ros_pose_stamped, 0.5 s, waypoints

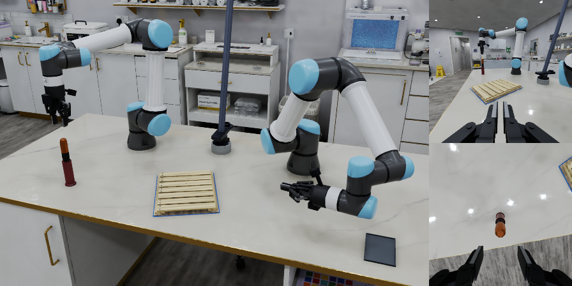R 525 -513 297, 4 0 -100, 20 98 1, 56. L 519 431 155, -26 -97 -5, -97 26 0, 8. Camera 1807 642 905, -85 -32 -41, -34 94 -2
right_pose: {position: {x: 0.5246, y: -0.5132, z: 0.2968}, orientation: {x: 0.099, y: 0.995, z: 0.002, w: 0.019}}
right_gripper: {position: 0.0556}
left_pose: {position: {x: 0.5193, y: 0.4313, z: 0.1551}, orientation: {x: 0.442, y: -0.575, z: 0.420, w: 0.545}}
left_gripper: {position: 0.0080}

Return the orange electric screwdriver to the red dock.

right_pose: {position: {x: 0.5246, y: -0.5132, z: 0.3188}, orientation: {x: 0.099, y: 0.995, z: 0.002, w: 0.016}}
left_pose: {position: {x: 0.5189, y: 0.4320, z: 0.1554}, orientation: {x: 0.442, y: -0.575, z: 0.420, w: 0.546}}
left_gripper: {position: 0.0085}
